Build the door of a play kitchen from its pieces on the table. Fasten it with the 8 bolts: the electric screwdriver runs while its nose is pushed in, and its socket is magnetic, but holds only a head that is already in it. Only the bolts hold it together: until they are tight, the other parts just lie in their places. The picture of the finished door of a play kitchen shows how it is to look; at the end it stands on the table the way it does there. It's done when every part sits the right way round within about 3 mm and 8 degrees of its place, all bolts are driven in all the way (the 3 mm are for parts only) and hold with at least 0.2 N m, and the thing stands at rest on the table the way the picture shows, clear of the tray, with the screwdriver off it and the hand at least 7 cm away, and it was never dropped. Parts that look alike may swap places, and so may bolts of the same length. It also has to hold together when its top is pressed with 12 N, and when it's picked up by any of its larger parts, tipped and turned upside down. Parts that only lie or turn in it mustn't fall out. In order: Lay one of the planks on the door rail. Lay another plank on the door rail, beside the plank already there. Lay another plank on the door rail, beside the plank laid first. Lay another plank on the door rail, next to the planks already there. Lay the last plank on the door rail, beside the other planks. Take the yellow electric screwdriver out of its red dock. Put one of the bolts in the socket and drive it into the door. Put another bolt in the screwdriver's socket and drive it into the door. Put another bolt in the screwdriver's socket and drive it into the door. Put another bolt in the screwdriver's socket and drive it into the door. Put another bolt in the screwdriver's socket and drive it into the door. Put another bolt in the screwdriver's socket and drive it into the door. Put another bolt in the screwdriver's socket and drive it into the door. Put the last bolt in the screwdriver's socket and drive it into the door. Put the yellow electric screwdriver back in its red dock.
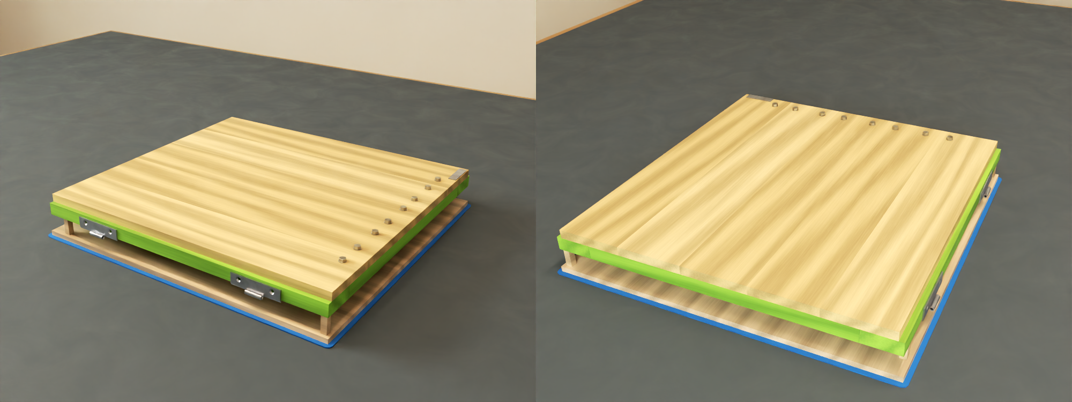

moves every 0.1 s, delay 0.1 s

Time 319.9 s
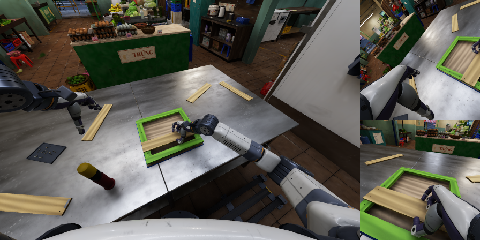C548 R491639342451585478461501592032t516515610i515578610m506545562r490543556l479541551e593611285 L417582324500600500499500400096t515512623i521394624m504394625r487393622l472396602e358553243 E500548

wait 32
Rt498512497
hold
hold
hold
hold
hold
hold
R500500500
Rt498509498i501491498
Rt499503500i500497500
Rt500499502i500501502
Rt499497505i500503505
R500500500t499496506i500504506
Rt500497504
hold
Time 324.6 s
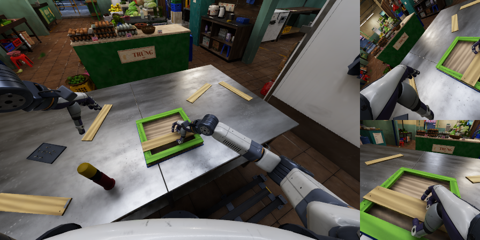C548 R491639342451585478460501592038t515511616i515583616m506545562r490543556l479541551e593611285 L416582324500600500499500400096t515512623i521394624m504394625r487393622l472396602e358553243 E500548

hold
hold
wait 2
R500500502
R499500503
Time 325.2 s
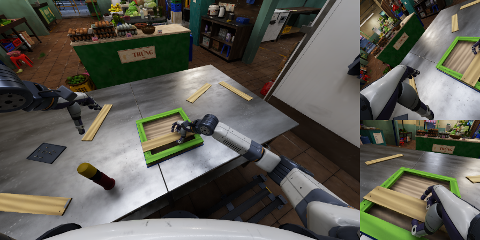C548 R491639343451585478460501592038t516511616i515583617m506545562r490543556l479541551e593611285 L416582324500600500499500400096t515512623i521394624m504394625r487393622l472396602e358553243 E500548

R499500503
R499500502
R499500502m500500501r500499501l500500501
R499500502
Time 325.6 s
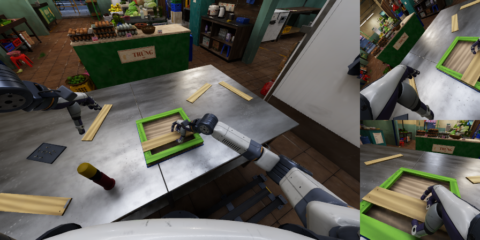C548 R491639344451585478460501592038t516511616i515583617m506545562r490543556l479541551e593611286 L416582324500600500499500400096t515512623i521394624m504394625r487393622l472396602e358553243 E500548

R499500502m500499502r500499502l500499502
Rl500499501
R499500502
Rt500502500
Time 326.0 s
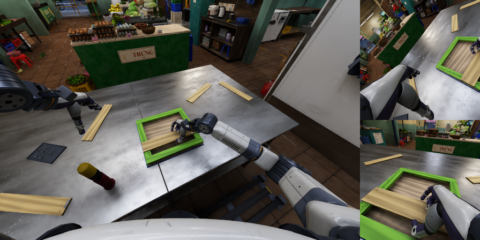C548 R491639344451585478460501592039t516509616i515583617m506544564r490542558l479541553e592610286 L416582324500600500499500400096t515512623i521394624m504394625r487393622l472396602e358553243 E500548

hold
hold
Rt500504500
Ri500501500
Rt500504499
Rt500505499
hold
hold
Rt500504500
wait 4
R500500499
R501500497
R502500497
